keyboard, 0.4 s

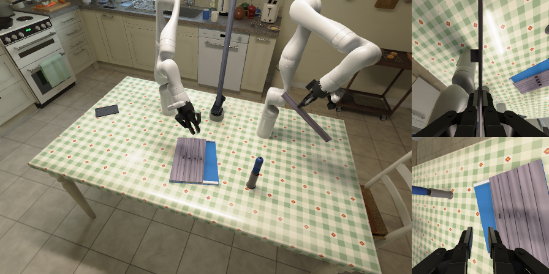R -28 724 769, 42 82 -38, -84 51 18, 24. L 475 584 813, -29 90 31, -67 4 -74, 3. Camera 1705, 3 71 70, 100 -4 0

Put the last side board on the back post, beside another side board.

R> d1 w1 i7 e16 l7 L> a68 s5 i9 q12 x3
